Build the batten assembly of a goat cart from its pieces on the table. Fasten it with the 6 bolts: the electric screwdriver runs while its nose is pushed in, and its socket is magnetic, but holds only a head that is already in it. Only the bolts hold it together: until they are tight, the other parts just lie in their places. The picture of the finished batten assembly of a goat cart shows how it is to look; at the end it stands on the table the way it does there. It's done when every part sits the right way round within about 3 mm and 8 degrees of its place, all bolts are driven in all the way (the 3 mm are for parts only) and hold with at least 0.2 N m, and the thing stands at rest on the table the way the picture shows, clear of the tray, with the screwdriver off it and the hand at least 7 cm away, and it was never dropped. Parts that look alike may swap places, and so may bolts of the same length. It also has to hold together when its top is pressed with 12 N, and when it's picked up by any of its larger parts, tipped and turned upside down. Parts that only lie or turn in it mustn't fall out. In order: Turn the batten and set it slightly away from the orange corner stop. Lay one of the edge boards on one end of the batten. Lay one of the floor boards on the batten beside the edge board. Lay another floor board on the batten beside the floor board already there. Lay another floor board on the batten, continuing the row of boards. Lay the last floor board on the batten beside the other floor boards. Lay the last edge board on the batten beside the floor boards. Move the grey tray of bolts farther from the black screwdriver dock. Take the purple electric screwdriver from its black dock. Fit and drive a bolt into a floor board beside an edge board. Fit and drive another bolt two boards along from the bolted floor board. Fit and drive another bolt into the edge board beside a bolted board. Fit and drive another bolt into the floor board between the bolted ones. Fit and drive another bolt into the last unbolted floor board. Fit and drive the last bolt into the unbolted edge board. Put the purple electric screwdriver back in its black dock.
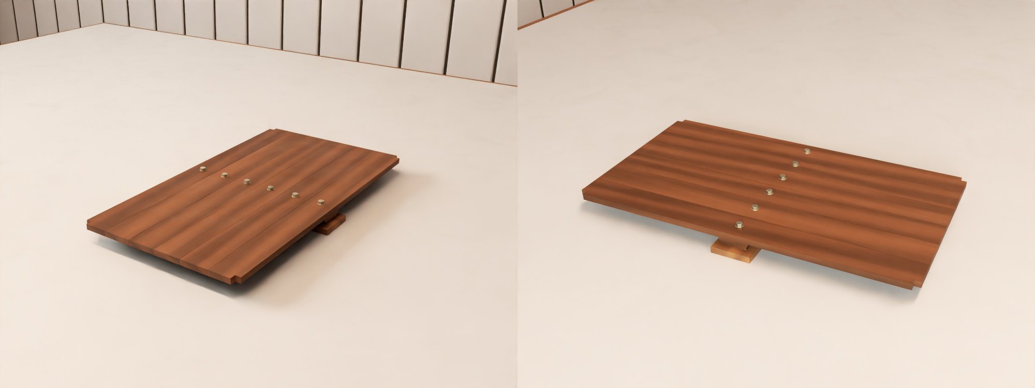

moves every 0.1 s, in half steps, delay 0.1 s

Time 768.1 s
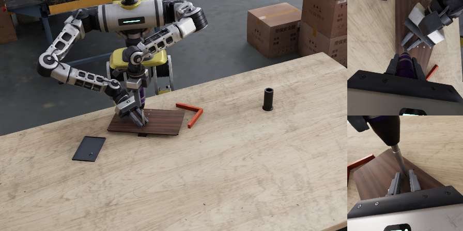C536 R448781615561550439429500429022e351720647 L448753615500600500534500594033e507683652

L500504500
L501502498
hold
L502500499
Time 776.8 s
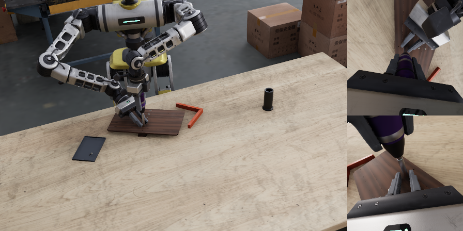C536 R448781615561550439429500429022e351720647 L448758615500600500534500594033e507685651

hold
hold
hold
hold
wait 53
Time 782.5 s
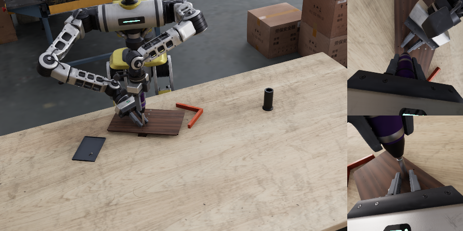C536 R448781615561550439429500429022e351720647 L448758615500600500534500594033e507685651

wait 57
L502510499
L502502499
L502496499
R498506501 L502490499
L502480499
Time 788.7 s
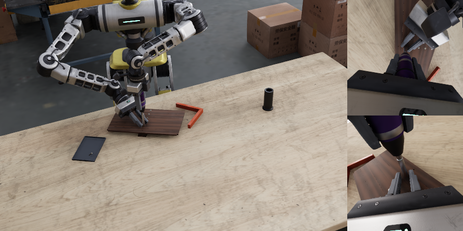C536 R448781615561550439429500429022e351720647 L448757615500600500534500594033e507685651

L502458499e500474506
R499502502 L502444499
R495492505 L504436501
R486480510 L517432502
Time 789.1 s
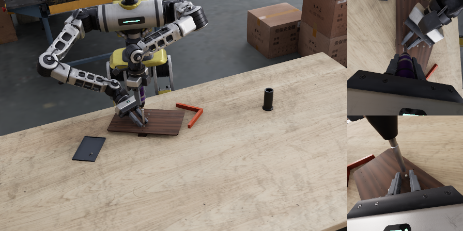C536 R448781615561550439429500429022e350719647 L448748615501600500534500594033e508679653

R472466518501504498500 L549444506e541470522
R458462522506514492500 L577462510
R455474504517536479500 L589474514
R457488480526556466503e482528517 L580478512e563490533
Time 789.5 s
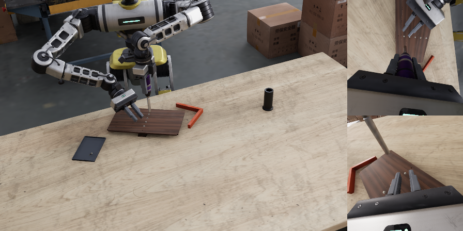C536 R441774619558549436424507436022e343718651 L461737616500600500534500594033e521675659

R460496465530570459500 L553484506
R461498461532576456495 L528492503
R457502462531578454500 L512496499
R457502462528578451500 L506496498
